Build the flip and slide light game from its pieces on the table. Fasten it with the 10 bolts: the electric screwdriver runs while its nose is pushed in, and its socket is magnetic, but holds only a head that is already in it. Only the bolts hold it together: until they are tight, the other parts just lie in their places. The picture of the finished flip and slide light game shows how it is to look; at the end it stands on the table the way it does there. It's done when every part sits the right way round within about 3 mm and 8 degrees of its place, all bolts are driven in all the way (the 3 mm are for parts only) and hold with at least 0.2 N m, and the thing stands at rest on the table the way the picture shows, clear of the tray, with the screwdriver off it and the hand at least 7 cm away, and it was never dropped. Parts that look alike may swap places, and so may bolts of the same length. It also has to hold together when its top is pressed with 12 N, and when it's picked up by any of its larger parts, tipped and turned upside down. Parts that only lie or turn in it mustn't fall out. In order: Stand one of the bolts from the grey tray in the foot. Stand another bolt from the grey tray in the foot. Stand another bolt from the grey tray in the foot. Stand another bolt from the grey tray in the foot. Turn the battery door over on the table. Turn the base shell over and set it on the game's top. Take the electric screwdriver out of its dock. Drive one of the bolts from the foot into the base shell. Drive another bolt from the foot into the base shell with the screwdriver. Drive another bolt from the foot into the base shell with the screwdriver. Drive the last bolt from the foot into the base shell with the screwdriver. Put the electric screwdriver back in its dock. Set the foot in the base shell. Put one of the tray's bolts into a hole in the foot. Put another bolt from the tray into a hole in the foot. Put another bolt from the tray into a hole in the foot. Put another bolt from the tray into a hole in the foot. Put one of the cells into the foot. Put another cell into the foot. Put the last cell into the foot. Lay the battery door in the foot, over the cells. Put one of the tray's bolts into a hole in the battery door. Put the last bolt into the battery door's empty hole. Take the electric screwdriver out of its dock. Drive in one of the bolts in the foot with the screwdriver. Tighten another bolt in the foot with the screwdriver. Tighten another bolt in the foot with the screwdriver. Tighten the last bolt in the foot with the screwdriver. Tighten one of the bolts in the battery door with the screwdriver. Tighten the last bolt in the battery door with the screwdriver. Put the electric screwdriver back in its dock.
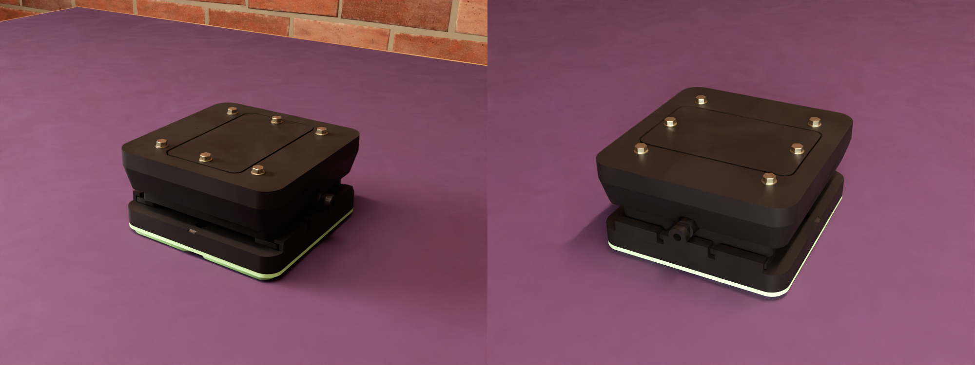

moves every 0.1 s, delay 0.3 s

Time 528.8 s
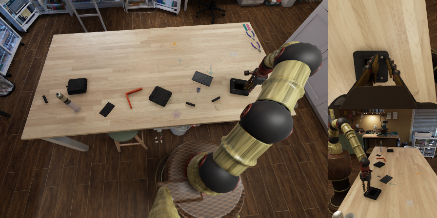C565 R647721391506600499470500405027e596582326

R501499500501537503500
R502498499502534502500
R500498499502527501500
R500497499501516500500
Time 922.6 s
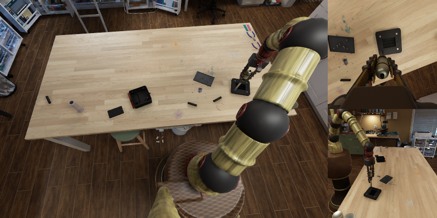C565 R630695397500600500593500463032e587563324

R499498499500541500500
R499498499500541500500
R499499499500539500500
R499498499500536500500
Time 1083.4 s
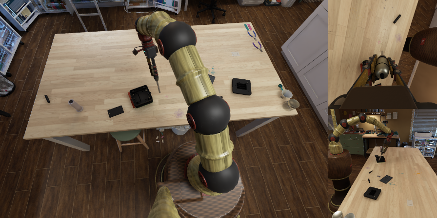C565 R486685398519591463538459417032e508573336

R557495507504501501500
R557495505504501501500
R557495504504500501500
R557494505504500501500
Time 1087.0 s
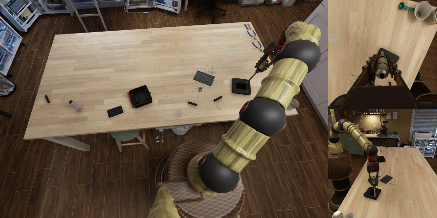C565 R658690414501600501533501406032e600584332

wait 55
R498497498
R496498497
R495499496
R495499496
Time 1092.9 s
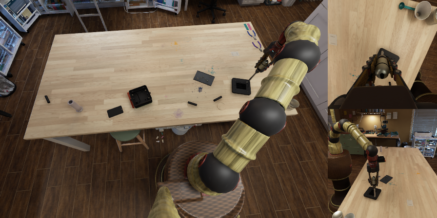C565 R658690414501600501533501406032e600585332

R495499496
R496498497
R497499498
R498499498
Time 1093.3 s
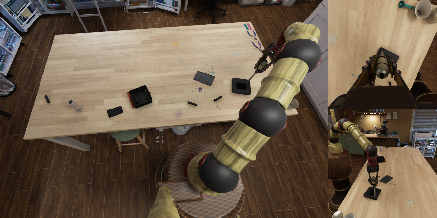C565 R657691413501600501533501406032e599583331

R498500498
R499499498
hold
R499499499
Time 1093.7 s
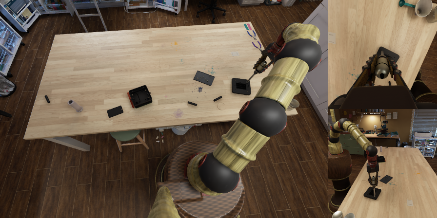C565 R656692413501600501533501406032e599583331

R499499499
R499499499
R499497498
hold
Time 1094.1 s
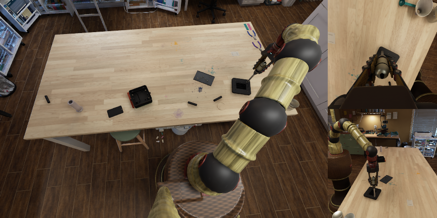C565 R656693413501600501533501406032e599583331

hold
R499497499
hold
hold
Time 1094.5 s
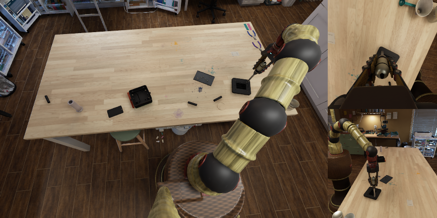C565 R656693413501600501533501406032e599583331

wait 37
R499498498501498500500
R499498498501494500500
R499498498500486500500
R499498499500478500500
R499498500500469500500
R500498500500463500500
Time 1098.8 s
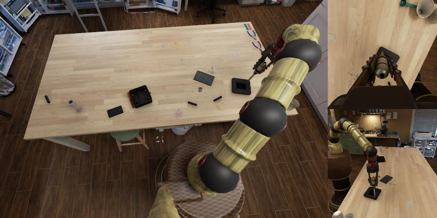C565 R656693413501600502539501408032e599583331

R500498500500459500500
R500498499500459500500
R499498499500460500500
R499498499501463500500
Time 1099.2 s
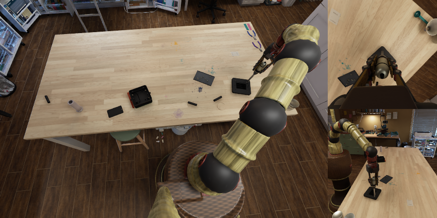C565 R656693413500600501576501434032e600585332

R499498499501472500500
R499498499500481500500
hold
R499497499500497499500
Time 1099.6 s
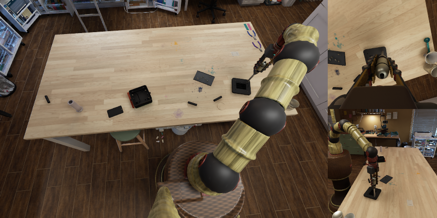C565 R656693413498600501599502483032e600586332

R499497499
hold
R499497499500500500500
hold
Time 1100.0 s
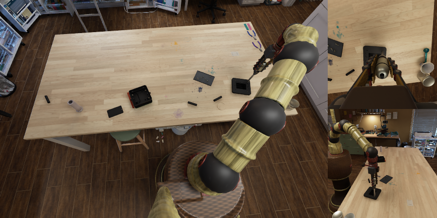C565 R656693413498600501600502495032e600586332

hold
hold
hold
hold
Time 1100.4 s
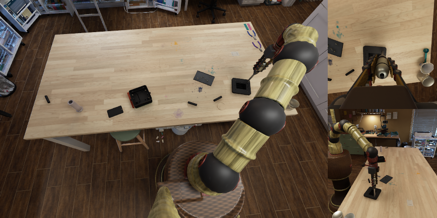C565 R656693413498600501600502495032e600586332

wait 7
R499493498
R498488498
R495478497
R490468496500501500500
R477464493500504500500
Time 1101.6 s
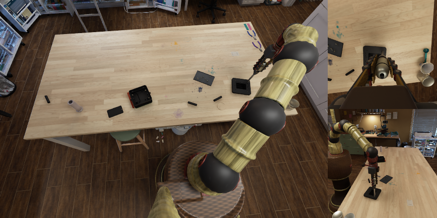C565 R656693413498600501600502495032e600586332

R462468490500506500500
R450476488500507500500
R447482488500508500500
R447488488499509501500
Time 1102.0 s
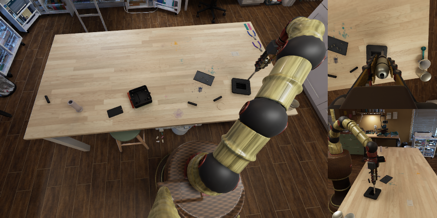C565 R650682411499600501600501492032e593573328

R447493488499509501500
R445495489499509501500
R444496489500509501500
R444496488500508500500
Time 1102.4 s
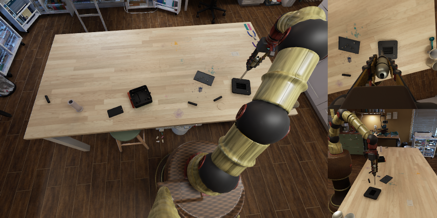C565 R629676407500600502598501480032e582560323

R445497487500508500500
R446497487499509501500
R446497487499509501500
R446497488500509501500
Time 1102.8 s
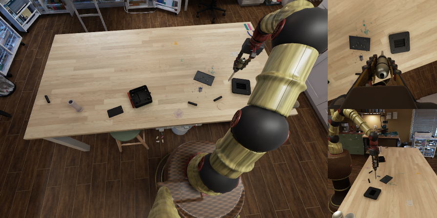C565 R607675403500600502595500468032e570551317

R445496488500509500500
R445496487500509501500
R445497486500508501500
R445498485500508501500
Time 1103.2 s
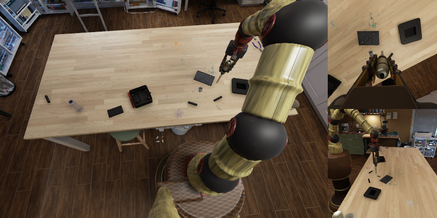C565 R588675399500600502591500458032e562547314

R444497486499509500500
R444497487499509501500
R445498488500509501500
R446499488500508501500
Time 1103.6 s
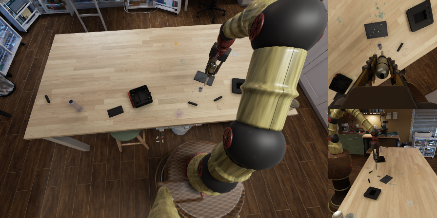C565 R563675393501600502584500446032e550542308

R446498489500508501500
R447498489500509501500
R447498489500509501500
R447498488500509501500
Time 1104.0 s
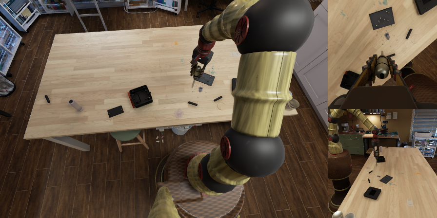C565 R540675389502600501577500436032e541540305

R447498488500508501500
R447498488500508501500
R448497489500509501500
R448496490499509501500
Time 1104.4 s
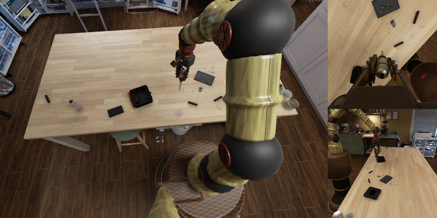C565 R518675385502600501568500426032e532539303

R447495491499509501500
R447496489500509501500
R447498487500509501500
R447499485500508501500
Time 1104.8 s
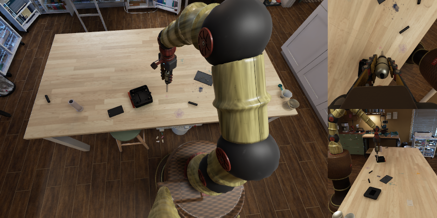C565 R497675381503600501558499419032e524540302

R446498485500508501500
R446499487500509501500
R446500488500509501500
R451504490500508501500
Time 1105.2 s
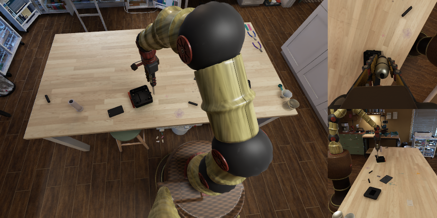C565 R475675376503600501548499412032e514542301

R457509491500507501500
R471510493500505501500
R487507496
R498503498
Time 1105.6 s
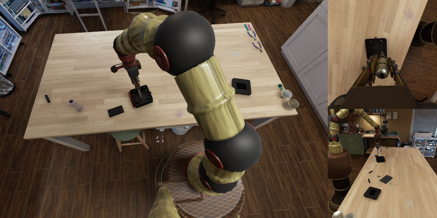C565 R455676372503600501538499407032e506545302

R502502499
R500501499
R499501499
hold
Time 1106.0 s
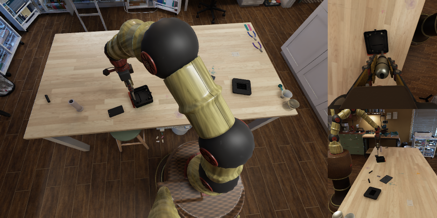C565 R448680370503600500534500406032e502549303

R501498499
hold
hold
hold
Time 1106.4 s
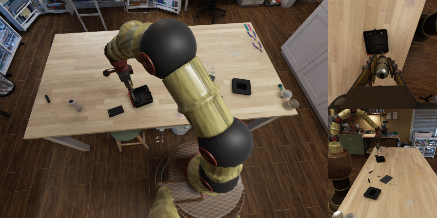C565 R447682370503600500534500406032e501549304

hold
hold
hold
hold
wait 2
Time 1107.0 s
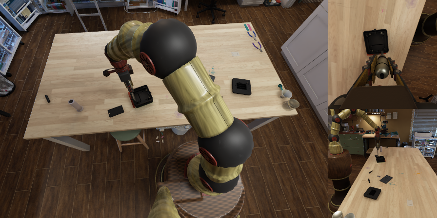C565 R447682370503600501534500406032e501549304

hold
hold
hold
hold
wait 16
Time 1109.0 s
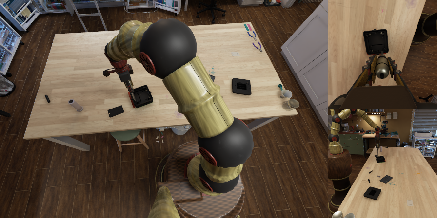C565 R447682370503600501534500406032e501549304

hold
hold
hold
hold
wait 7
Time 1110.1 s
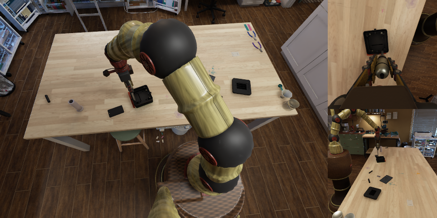C565 R447682370503600501534500406032e501549304

hold
hold
hold
hold
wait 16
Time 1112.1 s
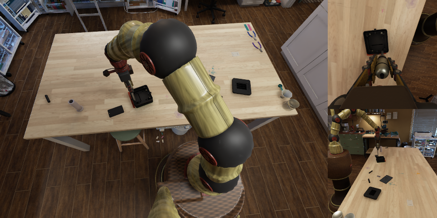C565 R447682370503600500534500406032e501549304

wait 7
R501498499
R503500498
R506504496
R507508495
R504511497
R502508499
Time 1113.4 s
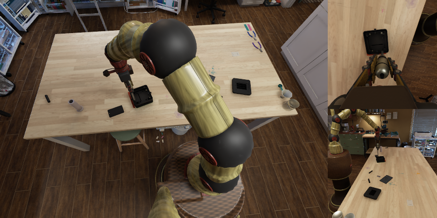C565 R447682370503600500534500406032e501549304

hold
hold
hold
hold
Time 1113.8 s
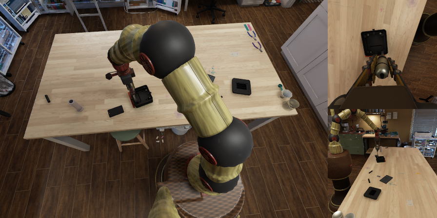C565 R448687369503600500534500406032e500551305

hold
hold
hold
hold
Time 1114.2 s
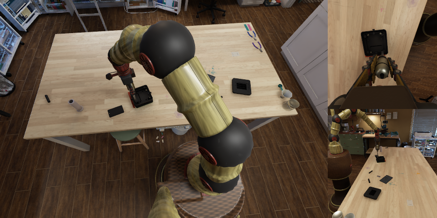C565 R449687369503600500534500406032e501551305

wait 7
R501498499
R501499499
R501501499
hold
R501500499
hold
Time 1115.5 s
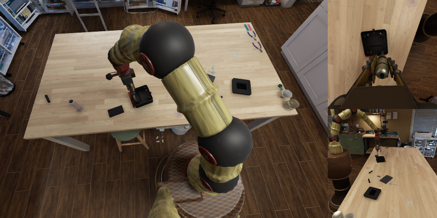C565 R449687369503600500534500406032e500551305

R500498499
hold
R501498498
hold
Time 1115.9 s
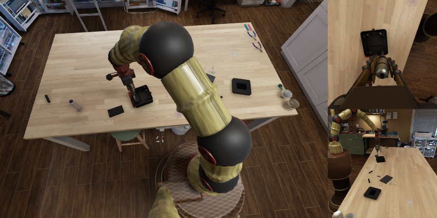C565 R448688369503600500534500406032e500551305

R502498498
R502498499
R502498500
hold
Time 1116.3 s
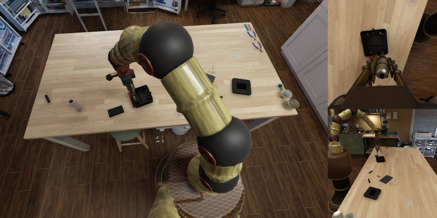C565 R448688369502600501534500406032e500551305

R501497500
R500497499
hold
R501498498
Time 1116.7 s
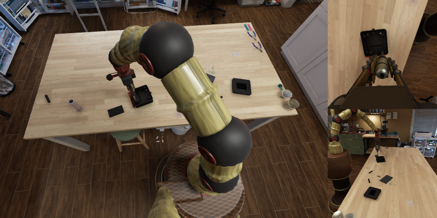C565 R449688369502600500534500406032e500551305

hold
R501500499
R501501499
R501501499
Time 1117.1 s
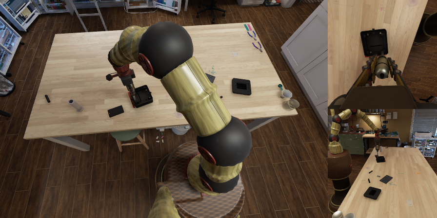C565 R448689369503600501534500406032e500552305

R501501499
R501501499
R501501500
R501497499
